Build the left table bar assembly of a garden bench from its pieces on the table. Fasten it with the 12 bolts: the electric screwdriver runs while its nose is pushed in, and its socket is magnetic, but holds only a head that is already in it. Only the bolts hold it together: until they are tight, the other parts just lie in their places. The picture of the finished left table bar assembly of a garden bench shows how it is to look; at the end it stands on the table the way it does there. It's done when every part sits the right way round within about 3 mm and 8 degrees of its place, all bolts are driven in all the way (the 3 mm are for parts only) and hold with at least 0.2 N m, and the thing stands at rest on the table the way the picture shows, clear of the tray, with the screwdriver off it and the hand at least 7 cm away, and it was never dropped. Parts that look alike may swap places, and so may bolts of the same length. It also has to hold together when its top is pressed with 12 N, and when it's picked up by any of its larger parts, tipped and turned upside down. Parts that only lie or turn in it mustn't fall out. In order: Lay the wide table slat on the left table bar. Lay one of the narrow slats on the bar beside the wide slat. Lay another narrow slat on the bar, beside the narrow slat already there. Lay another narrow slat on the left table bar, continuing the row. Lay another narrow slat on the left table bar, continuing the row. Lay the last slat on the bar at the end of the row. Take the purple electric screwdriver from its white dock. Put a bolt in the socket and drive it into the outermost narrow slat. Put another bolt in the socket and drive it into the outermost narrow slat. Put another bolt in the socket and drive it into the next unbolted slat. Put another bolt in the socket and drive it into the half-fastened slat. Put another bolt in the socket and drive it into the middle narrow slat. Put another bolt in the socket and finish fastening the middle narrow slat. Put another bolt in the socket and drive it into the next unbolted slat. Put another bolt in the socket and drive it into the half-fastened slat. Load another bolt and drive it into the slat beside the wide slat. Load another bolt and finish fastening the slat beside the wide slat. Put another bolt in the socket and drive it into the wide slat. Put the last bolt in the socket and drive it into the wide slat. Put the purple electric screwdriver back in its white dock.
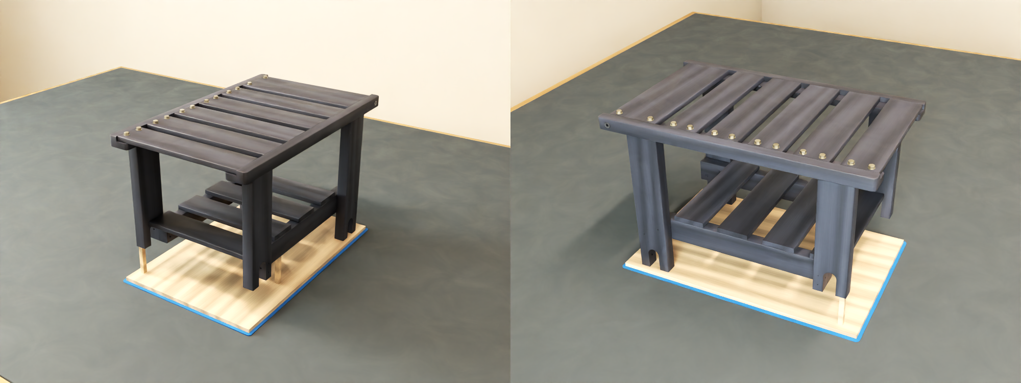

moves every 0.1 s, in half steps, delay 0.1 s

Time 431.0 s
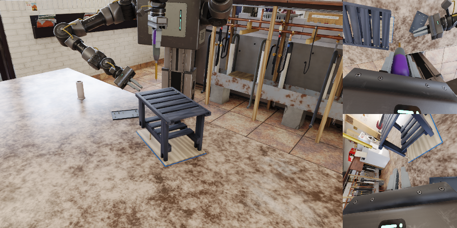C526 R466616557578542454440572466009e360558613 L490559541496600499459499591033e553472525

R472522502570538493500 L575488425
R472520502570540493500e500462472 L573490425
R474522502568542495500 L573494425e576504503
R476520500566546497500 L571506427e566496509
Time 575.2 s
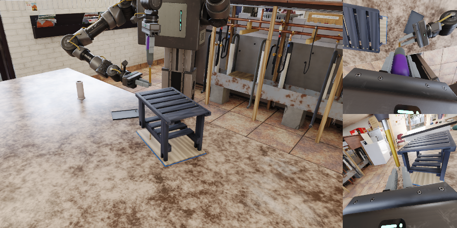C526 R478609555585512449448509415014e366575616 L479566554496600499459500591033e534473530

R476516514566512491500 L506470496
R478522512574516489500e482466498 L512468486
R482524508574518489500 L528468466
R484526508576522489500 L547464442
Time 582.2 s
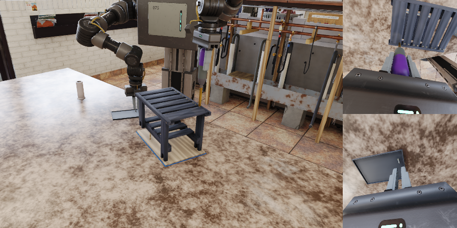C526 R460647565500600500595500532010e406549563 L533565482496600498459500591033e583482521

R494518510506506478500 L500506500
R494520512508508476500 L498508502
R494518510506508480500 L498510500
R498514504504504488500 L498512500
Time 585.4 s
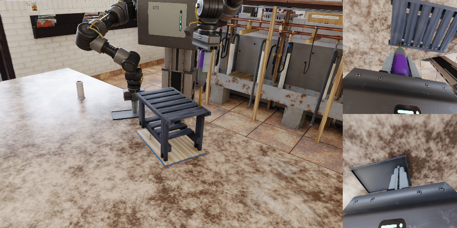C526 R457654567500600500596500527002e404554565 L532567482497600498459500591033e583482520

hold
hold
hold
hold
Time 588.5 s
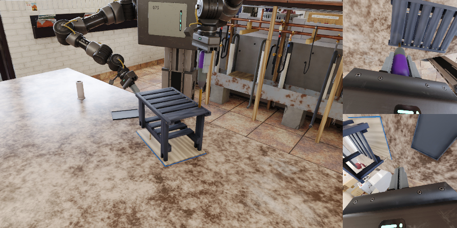C526 R467627561563568463450572548002e364558604 L532568482497600498459501591033e583483520

R514472492434454503500e488520538 L500510500
R514472492434456505500
R514472490432460507500
R514472490430464507500 L500510500
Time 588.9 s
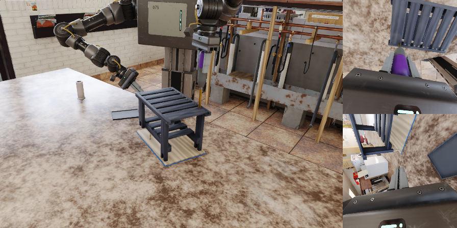C526 R469621560573553457440580496002e362561610 L532568483497600498459501591033e583483520

R514472492428466507500
R516470490426470509500
R516470488426474509500e506524510
R520470486424476511500
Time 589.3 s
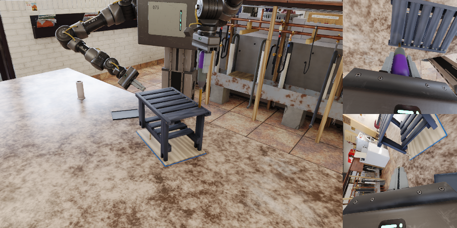C526 R472615558580535452442561447002e363566614 L532568483497600498459501591033e583483520

R522472486424480511500
R526474484424484511500
R528482482428488511500e524534490
R526488484446492507500
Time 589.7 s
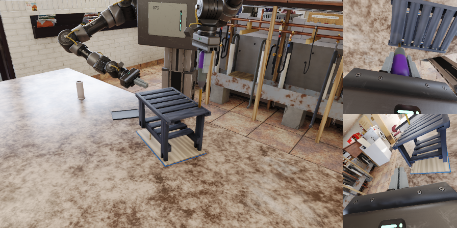C526 R477610556585517450447521418002e366572614 L532568483497600498459501591033e583483520

R520496488466496506500
R512500494484498502500
hold
hold
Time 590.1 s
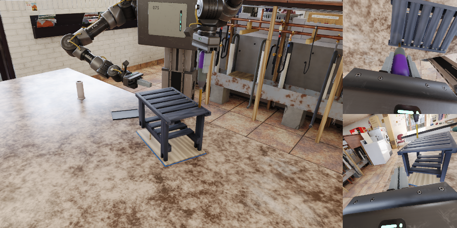C526 R480609554586509449449500414002e369575612 L532568483497600498459501591033e583483520

R500500498
hold
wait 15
L500502500
L500494500
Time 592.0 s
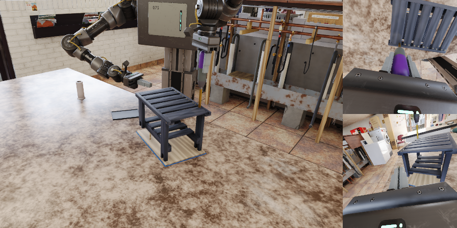C526 R480609554586509450449500414002e369575612 L532568483497600498459501591033e583483520

L500484498
L498476500
L496464506
L488460518
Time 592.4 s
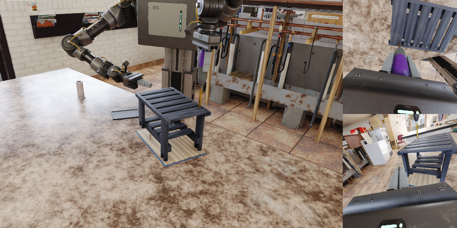C526 R480609553586509450449501414002e369575612 L532564482496600499459499591033e583481521

L470460542
L451462566
L439464579e480466516
L433468585
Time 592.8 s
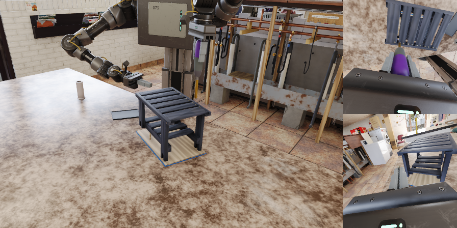C526 R480609553586509450449500414002e369575612 L526557491496600498459500591033e581476524

L431476589
L431484593
L431490591
L431496589e450482508
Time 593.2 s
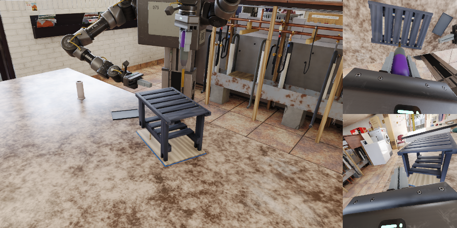C526 R480609553586509450449500414002e369575612 L513553509496600498459500591033e574471526

L431500587
L431504587
L431510589
L431516589
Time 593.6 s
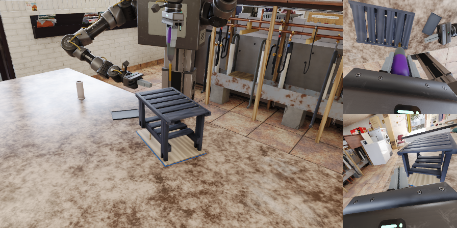C526 R480609553586509450449500414002e369575612 L499554527496600498459500591033e561469527

L431520589e416496511
L431522589
L435528587
L445532577
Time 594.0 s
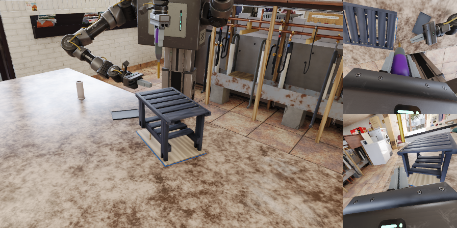C526 R480609553586509450449500414002e369575612 L486558544496600498459500591033e544469530

L464534552
L480530526
L492520506
L500512500
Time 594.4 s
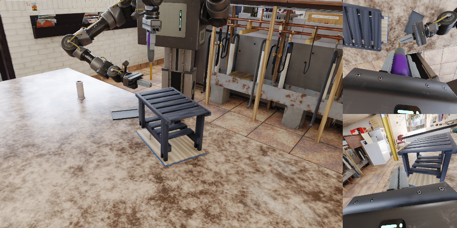C526 R480609553586509450449500414002e369575612 L479565554496600499459500591033e535473530

L502504500
L500502502
L500500502
L500502500
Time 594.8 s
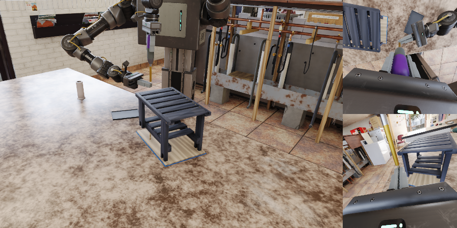C526 R480609553586509450449500414002e369575612 L479566554496600499459500591033e535473530

hold
L502502500
L500502500
L500504500
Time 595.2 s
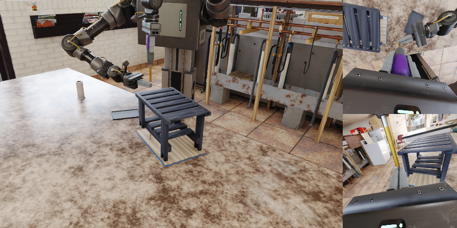C526 R480609553586509450449500414002e369575612 L479567554496600499459500591033e534474529

L498504500
L500506500
L500508502
L502510502
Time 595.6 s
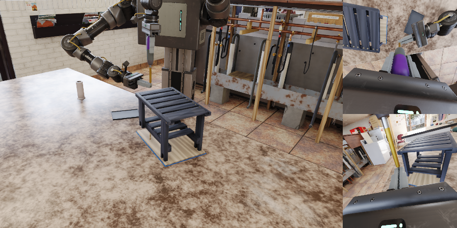C526 R480609553586509450449501414002e369575612 L479567554497600499459500591033e534474529

L502510502
L500510500
L500510500
hold
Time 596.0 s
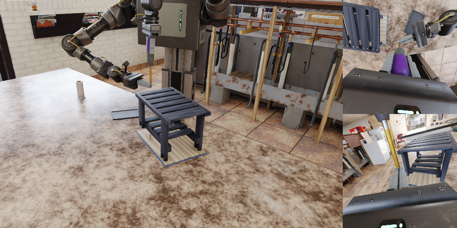C526 R480609553586510450449501414002e369575612 L479569554497600498459500591033e533475529

L502502502
L502496502
L502494504
L500494504
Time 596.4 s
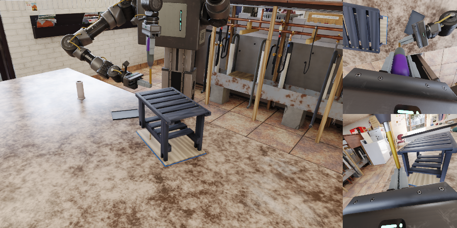C526 R480609553586509450449500414002e369575612 L479568554496600498459500591033e534475529

hold
L500498502
hold
R500500500
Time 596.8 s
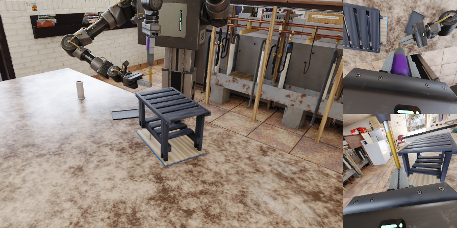C526 R480609553586509450449500414002e369575612 L479568554496600498459500591033e533474529

hold
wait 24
R500500500500500500514
R500500500500500500512
hold
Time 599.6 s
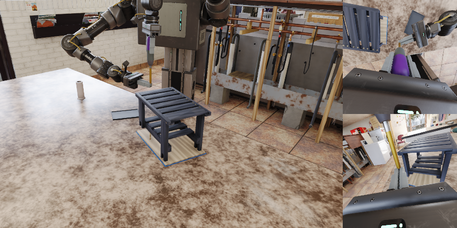C526 R480609553586509450449500414002e369575612 L479568554496600498459500591033e534474529

hold
hold
R494500506500500502500 L500494500
R482500512502500504500 L500488500
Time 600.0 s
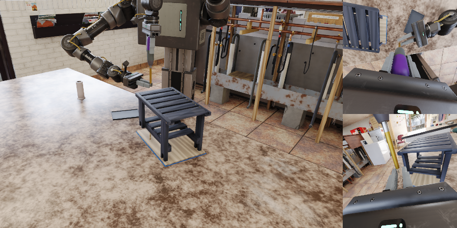C526 R480609553586509450449500414014e368575612 L479568554496600499459500591033e534475529

R460500518508500514500 L500480500
R438504519518500530540 L500474500e510478512
R422506519526500546540 L502470496
R416508519533500558540e454372492 L506470490
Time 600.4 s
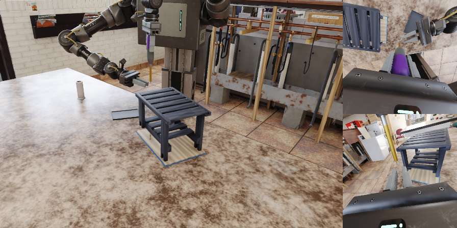C526 R471609557584524451449500414026e360562616 L479564554496600499459500591033e536471531

R412510519537500564526 L522468472
R412510517537500566500 L542466448
R414510517539498568500e511360428 L561466429
R412506517539498568500 L569470417
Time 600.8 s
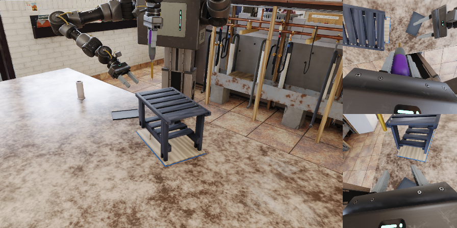C526 R454611561564566462449500414059e356537609 L484558547496600499459500591033e547469529

R406504517539500570500e555358401 L569472413
R400504519539500570500 L567476413
R398500519537500566500 L565480415
R400498519533500558500e561436439 L567486415e568504501
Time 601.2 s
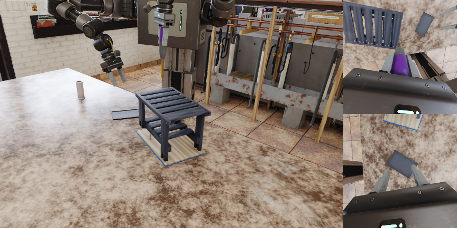C526 R435612565527595484449500414059e367513592 L497553529496600499459499591033e563469527

R418496515524500544500 L567490413
R444496511516500530500 L565494413
R466496506510500516500 L565498413
L565504415
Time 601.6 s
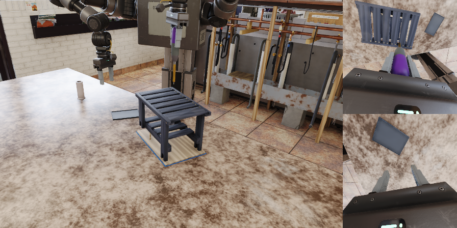C526 R421611568501600499449500414059e373507587 L510552511496600499459499591033e574471526

L565506413
R500500502500500502500 L563508411
R500500502 L565512409e518514494
L567516411
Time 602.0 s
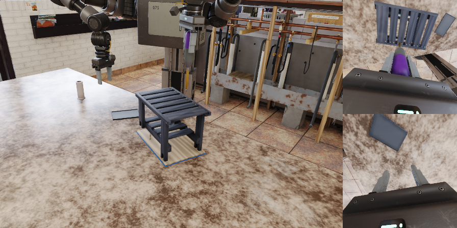C526 R420611568500600500449500414059e373507586 L523554494496600499459499591033e580475524

L567520415
L561524423
L547528440
L526528462
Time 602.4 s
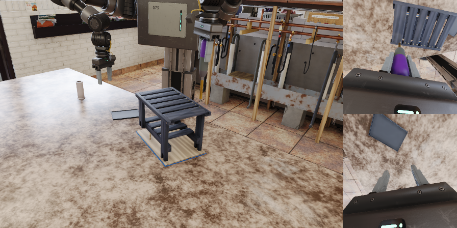C526 R420611568500600500449500414059e373507586 L536558477496600499459499591033e582479522

L508524484
hold
L498502502
L498498502
